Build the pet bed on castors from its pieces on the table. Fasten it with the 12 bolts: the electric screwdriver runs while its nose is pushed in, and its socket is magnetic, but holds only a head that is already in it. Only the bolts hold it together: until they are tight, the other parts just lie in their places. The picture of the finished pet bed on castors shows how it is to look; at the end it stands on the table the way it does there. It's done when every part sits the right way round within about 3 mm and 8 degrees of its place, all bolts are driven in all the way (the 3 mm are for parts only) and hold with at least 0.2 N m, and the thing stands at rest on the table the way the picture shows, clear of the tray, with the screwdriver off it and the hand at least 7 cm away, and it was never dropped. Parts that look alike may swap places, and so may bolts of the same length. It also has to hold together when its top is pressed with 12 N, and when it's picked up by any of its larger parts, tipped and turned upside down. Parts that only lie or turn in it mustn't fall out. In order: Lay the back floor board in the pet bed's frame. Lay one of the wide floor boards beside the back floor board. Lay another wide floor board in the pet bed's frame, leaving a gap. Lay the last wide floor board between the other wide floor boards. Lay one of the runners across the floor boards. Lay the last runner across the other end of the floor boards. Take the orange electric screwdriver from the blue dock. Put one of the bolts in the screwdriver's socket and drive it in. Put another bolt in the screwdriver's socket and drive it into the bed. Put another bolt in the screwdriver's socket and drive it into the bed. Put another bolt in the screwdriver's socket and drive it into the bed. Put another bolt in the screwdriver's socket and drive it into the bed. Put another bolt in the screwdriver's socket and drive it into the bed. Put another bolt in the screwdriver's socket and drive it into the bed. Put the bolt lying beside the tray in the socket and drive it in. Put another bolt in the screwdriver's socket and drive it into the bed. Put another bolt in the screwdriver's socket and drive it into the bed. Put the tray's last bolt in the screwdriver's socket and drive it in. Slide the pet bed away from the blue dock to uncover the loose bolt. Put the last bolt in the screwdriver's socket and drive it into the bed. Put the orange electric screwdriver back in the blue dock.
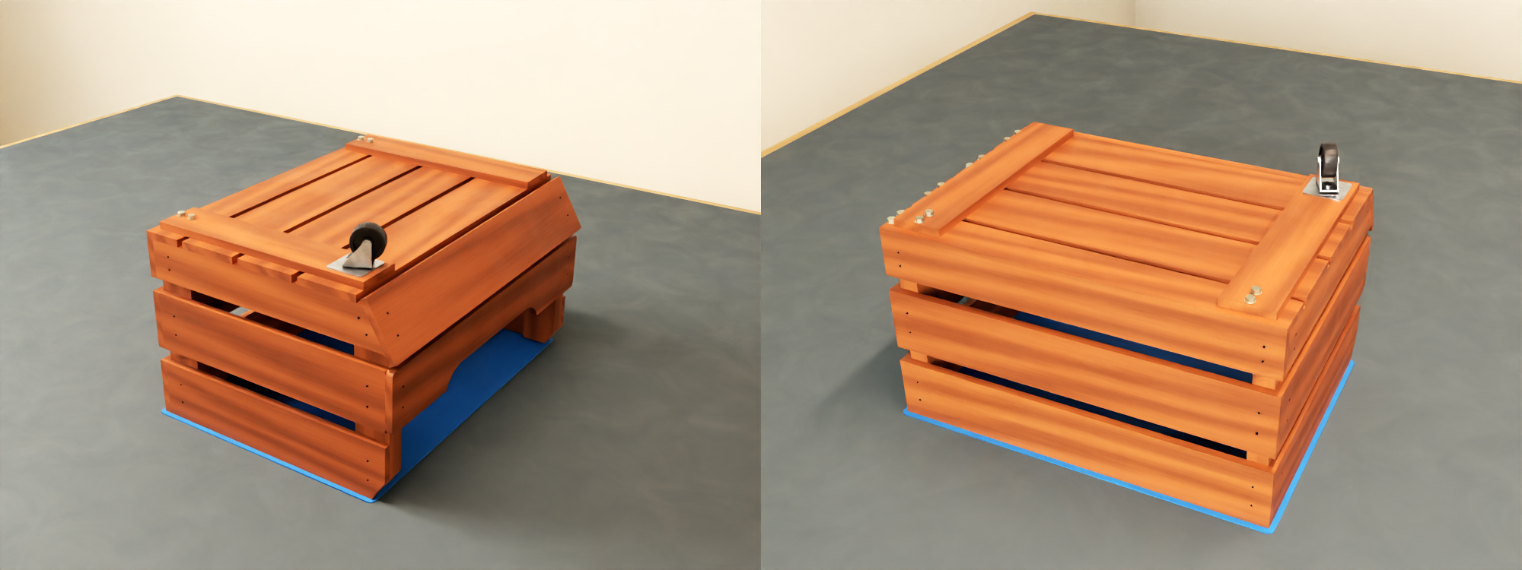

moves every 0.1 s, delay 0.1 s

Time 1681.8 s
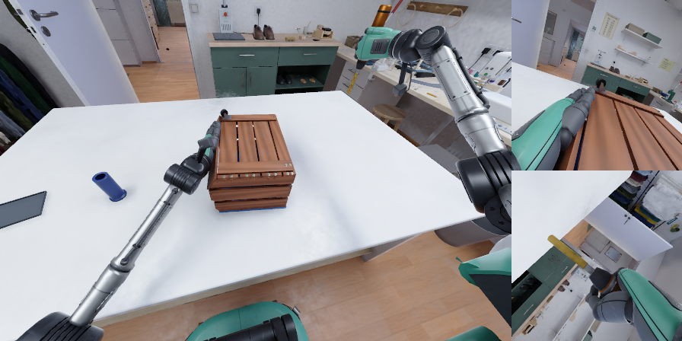C547 R592533418527512595404514526000t534564602i520539566m506538566r491534562l478532559e601549287 L483593357571546554550521416030t552396575i527356596m504346601r482355598l460377585e427598236 E486537

Li500503503m500502502
Lt499499499
Li500500501m500502502
hold
Lt501501500i500501502
Lt500501500i500503503
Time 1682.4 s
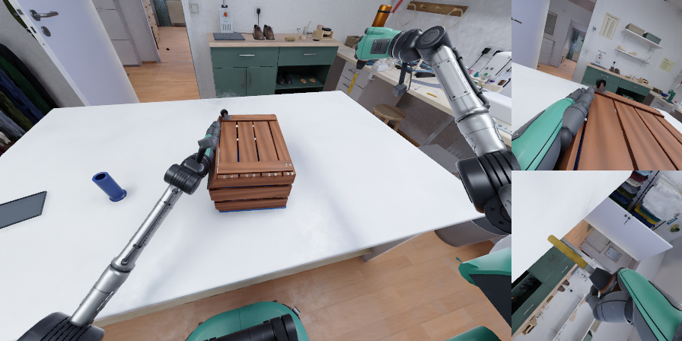C547 R592533418527512595404514526000t534564602i520539566m506538566r490534562l478532559e601549287 L483593357571546554551521416029t551395574i527356596m504346601r482355598l460377585e427598236 E486537

Lt500500501m500502503
Lt499500500i500503503
Lt498499500
Rr499510492 Lt500501500i500503504
L506502500m500501501
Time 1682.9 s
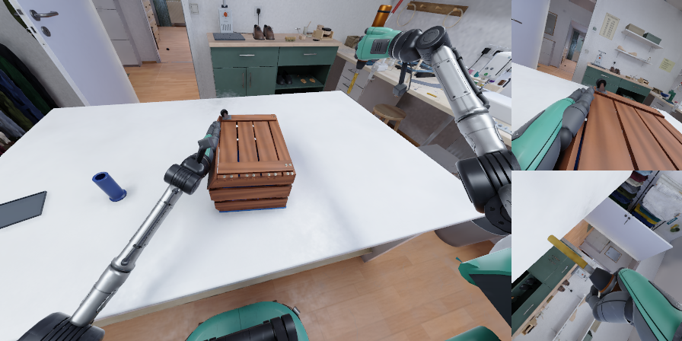C547 R592533418527512595404514526000t534564602i520539566m506538566r490534562l478532559e601549287 L483593357571546554551521416028t550394574i527357597m504346602r482355598l460377585e427598236 E486537

L508503501t502501500
L510503501t501500500
L511503502t502501500i500502503m500502501
L512503502t501500500m500502502
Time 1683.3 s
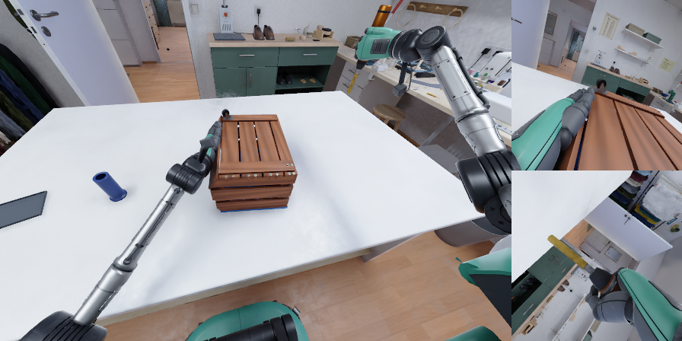C547 R592533418527512595404514526000t534564602i520539566m506538566r490534562l478532559e601549288 L485593358571546554550520416029t551395574i527356597m504346602r482355598l460377585e428598237 E486537

L511503502i500502502
Ri501507490 L511503502t502500500i500505505m500502503
L512503501t500499500i500502502m500501502
L512503501t499500500m500501501
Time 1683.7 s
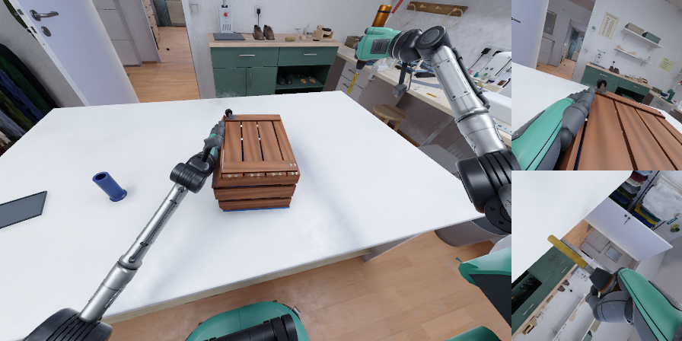C547 R592533418527512595404514526000t534564602i520539566m506538566r490534562l478532559e601549288 L487593358571546554551521416028t553395574i527358599m504347603r482355598l460377585e430599238 E486537

Rm499510493 L512504501t497499500i500501500
L512504501t499500500i500501500m500500499e508502501
L513504501i500501499
L512504502i501501499e506500502
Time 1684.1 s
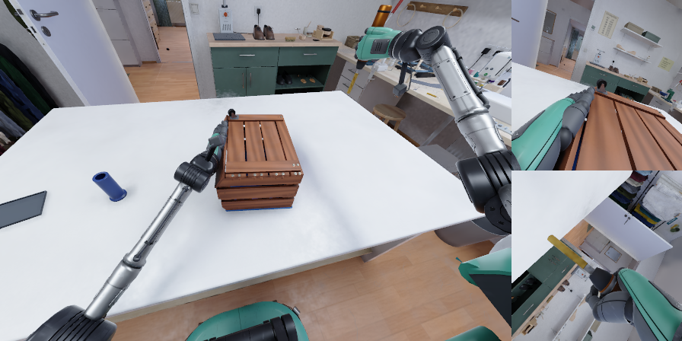C547 R592533418527512595404514526000t534564602i520539566m505538566r490534562l478532559e601549287 L490593359571546553550520416027t551395574i526358599m504347602r482355598l460377585e431598239 E486537

L512504502i501501498m500499500
L512504502i501500498
L512504501i500500497e511503500
L512504502i500501499m500500499
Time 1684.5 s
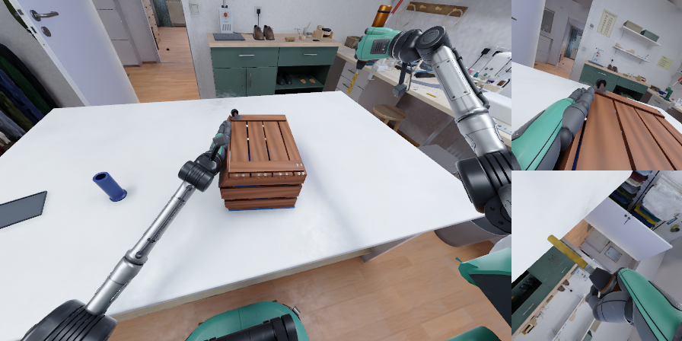C547 R592533418527512595404514526000t534564602i520539566m505538566r490534562l478532559e601549287 L492593359572546552549519415029t552395574i527357595m504345601r482355598l460377585e431597241 E486537

L512503503
L512504502i500501502m500501500
L512504502t499500500m500500499
L512504502i499501502
